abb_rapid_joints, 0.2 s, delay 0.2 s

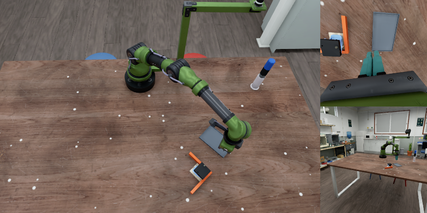R joints -36 59 2 39 -28 104 -53, 448 362 124, -12 5 -99, -83 54 12, 6. Camera 773 56 1013, -51 4 -86, 4 100 2
MoveAbsJ [-36.0,58.6,1.9,39.0,-28.2,104.2,-53.3], vmax, fine, tool0;
g_MoveTo 6.3;

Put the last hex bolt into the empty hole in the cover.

MoveAbsJ [-36.1,54.1,-4.7,46.8,-22.3,94.6,-18.9], vmax, fine, tool0;
g_MoveTo 6.4;
